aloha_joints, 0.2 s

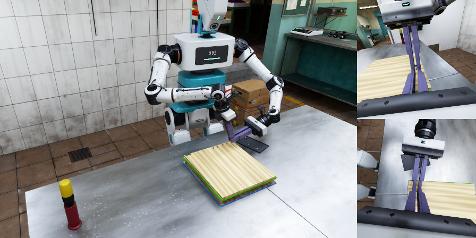R joints 64 31 -66 94 81 -82 -34, 483 -55 873, 0 37 -93, 100 0 0, 6. L joints 47 31 -69 77 -50 46 -87, 484 -47 846, 0 -95 -32, -100 0 0, 8. Torso joints 353. Base. Camera 1407 -735 1555, -81 35 -47, 39 92 2
[0.824, 0.540, -1.199, 1.348, -0.868, 0.805, -1.520, 0.06, 1.125, 0.544, -1.159, 1.632, 1.410, -1.434, -0.592, 0.05, 0.353, 0.000, 0.000, 0.000]

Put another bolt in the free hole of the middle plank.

[0.824, 0.540, -1.199, 1.349, -0.868, 0.805, -1.520, 0.11, 1.126, 0.544, -1.159, 1.632, 1.410, -1.434, -0.592, 0.04, 0.353, 0.000, 0.000, 0.000]
